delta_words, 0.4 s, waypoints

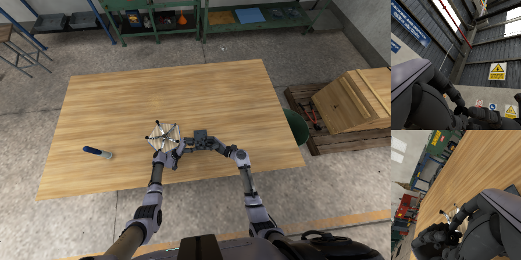R 35 721 192, -99 0 -12, -11 42 90, 16, tips 15 26 125, 22 68 126, 5 44 74, -11 40 66, -27 38 59. L 20 714 193, 99 -1 12, 9 74 -66, 5, tips 15 -30 124, 21 -56 126, 5 -45 65, -12 -42 58, -28 -39 53. Base. Camera 890, 0 93 36, 100 0 0

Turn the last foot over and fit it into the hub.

R right 0 close 11t500508500i500492500m500500500r500500499l500500499 L right 0 close 5t502492498i499508497m500500500r500501501l500501501
